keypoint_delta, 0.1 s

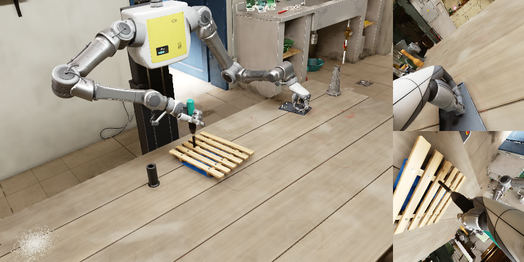R -22 698 1271, 87 27 -41, 24 49 84, 0, tips 25 83 120, 25 78 91, 6 49 78, -12 46 76. L 485 870 1652, 0 100 0, -77 1 63, 0, tips 19 -44 121, 20 -57 122, 7 -47 73, -11 -44 65. Base. Camera 876, -4 50 87, 100 7 0

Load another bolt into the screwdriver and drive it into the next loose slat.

R500495501500502500500502500t503513489i500497498m500500496r500501497 L499498501t501492497i501507497m500500497r500499498 B500500500
